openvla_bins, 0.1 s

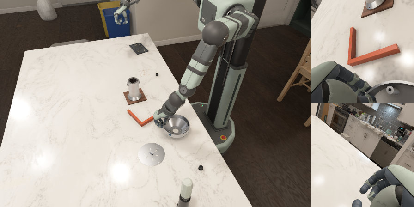R -207 -491 1335, 14 94 32, -78 30 -55, 6, tips 14 26 90, 15 53 92, 6 37 62, -9 34 55. L 39 97 1051, 21 71 67, 95 3 -32, 0, tips 13 -32 105, 18 -45 106, 4 -44 105, -10 -40 102. Base. Camera 1613, -1 -71 -70

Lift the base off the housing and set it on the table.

128 128 128 128 128 128 19 128 128 128 128 128 128 128 128 128 128 128 128 128 128 128 128 128 128 17 128 130 128 129 125 127 128 125 128 128 125 128 128 128 128
